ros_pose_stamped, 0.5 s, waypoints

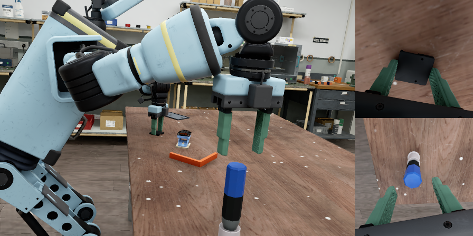R 300 -745 253, 0 0 -100, 100 0 0, 59. L 426 156 16, 0 0 -100, 68 73 0, 53. Base. Camera 6 -1199 422, 35 91 -23, 94 -34 7
right_pose: {position: {x: 0.2996, y: -0.7451, z: 0.2533}, orientation: {x: -0.706, y: -0.708, z: 0.000, w: 0.002}}
right_gripper: {position: 0.0589}
left_pose: {position: {x: 0.4260, y: 0.1556, z: 0.0162}, orientation: {x: -0.368, y: -0.930, z: 0.000, w: 0.002}}
left_gripper: {position: 0.0529}
base: {forward: 0.0000, left: 0.0000, turn_left: 0.000}

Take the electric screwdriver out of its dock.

left_pose: {position: {x: 0.4258, y: 0.1518, z: 0.0393}, orientation: {x: -0.324, y: -0.946, z: 0.000, w: 0.002}}
left_gripper: {position: 0.0399}
